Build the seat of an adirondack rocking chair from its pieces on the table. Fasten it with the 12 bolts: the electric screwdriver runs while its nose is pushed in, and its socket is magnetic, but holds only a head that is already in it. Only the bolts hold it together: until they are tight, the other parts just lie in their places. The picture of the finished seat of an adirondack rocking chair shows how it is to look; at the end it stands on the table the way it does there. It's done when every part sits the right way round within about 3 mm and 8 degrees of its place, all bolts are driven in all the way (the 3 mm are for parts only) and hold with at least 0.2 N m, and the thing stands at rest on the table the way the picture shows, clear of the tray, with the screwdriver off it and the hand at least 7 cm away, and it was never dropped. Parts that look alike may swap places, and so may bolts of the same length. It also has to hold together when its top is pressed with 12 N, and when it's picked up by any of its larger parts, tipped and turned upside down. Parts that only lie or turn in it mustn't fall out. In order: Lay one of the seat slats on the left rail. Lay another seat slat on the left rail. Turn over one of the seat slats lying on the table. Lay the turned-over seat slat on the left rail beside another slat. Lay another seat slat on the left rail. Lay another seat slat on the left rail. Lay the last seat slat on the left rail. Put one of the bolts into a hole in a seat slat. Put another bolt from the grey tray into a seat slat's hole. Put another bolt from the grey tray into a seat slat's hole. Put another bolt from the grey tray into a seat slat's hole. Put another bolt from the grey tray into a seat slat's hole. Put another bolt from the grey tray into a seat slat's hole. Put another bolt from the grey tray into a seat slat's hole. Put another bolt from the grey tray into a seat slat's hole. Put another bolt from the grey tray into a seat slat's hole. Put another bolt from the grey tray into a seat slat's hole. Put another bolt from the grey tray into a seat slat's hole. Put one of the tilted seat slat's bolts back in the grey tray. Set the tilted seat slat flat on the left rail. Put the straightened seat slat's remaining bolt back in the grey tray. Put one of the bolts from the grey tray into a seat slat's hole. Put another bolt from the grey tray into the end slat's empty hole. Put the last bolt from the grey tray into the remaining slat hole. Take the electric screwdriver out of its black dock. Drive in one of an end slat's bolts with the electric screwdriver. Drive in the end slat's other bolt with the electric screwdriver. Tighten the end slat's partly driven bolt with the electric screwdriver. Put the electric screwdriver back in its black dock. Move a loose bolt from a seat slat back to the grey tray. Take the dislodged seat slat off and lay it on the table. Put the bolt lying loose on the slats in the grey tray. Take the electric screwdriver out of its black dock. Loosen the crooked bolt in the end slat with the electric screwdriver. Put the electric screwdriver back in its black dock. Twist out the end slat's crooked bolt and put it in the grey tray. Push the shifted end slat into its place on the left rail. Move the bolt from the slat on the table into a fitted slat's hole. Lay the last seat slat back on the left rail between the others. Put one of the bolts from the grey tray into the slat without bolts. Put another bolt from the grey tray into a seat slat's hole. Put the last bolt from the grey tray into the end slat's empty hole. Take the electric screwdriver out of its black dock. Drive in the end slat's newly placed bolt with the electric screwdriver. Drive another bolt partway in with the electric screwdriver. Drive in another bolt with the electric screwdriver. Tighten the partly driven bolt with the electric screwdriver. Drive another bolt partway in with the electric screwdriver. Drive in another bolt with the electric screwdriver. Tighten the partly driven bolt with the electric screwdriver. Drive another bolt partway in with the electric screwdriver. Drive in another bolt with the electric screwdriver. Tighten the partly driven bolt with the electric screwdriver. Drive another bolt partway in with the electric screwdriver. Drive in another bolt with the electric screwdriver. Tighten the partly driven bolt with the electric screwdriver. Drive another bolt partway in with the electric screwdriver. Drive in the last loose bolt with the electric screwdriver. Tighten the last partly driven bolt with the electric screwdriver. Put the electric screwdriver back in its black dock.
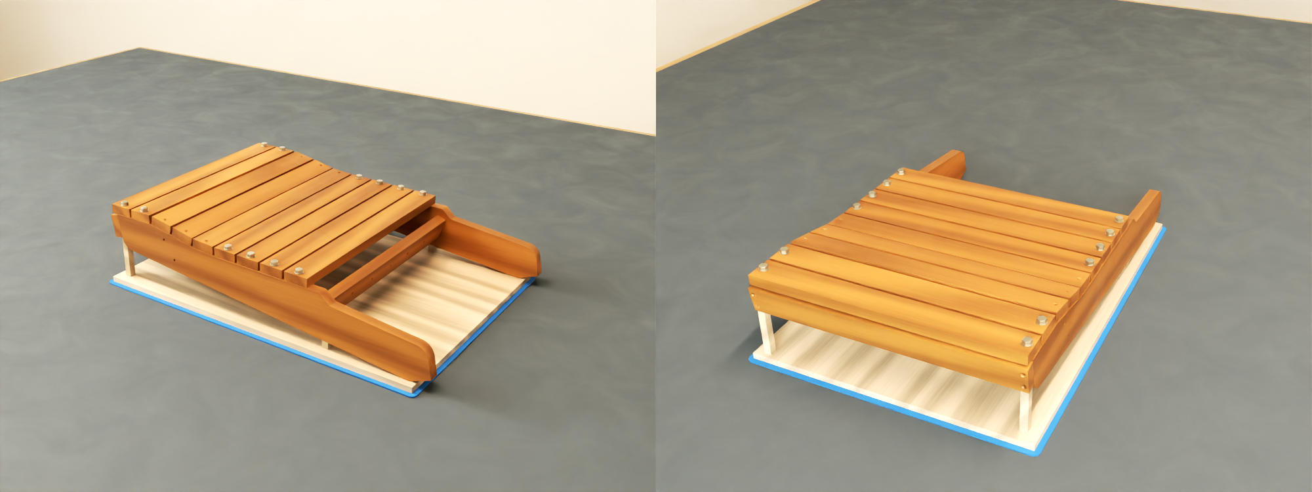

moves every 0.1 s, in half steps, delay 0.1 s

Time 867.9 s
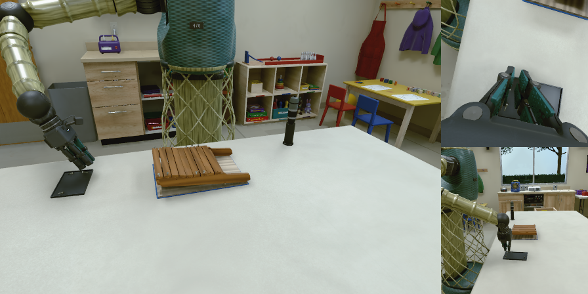C526 R384615458547588509518500402012e301507543

R492506498506500468500
R494508498506500468500
R494508496504500468500
R494506496504500472500
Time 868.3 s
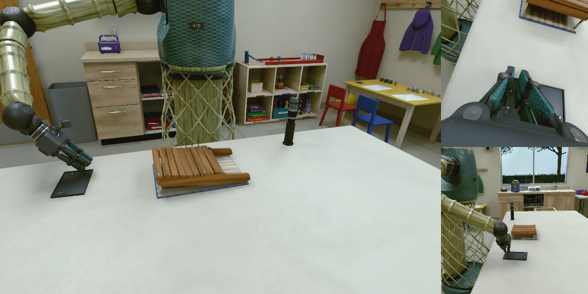C526 R382617458565575513519501402012e302511544

R494504498505500476500
R498504500503500486500
R500504502
R502500498
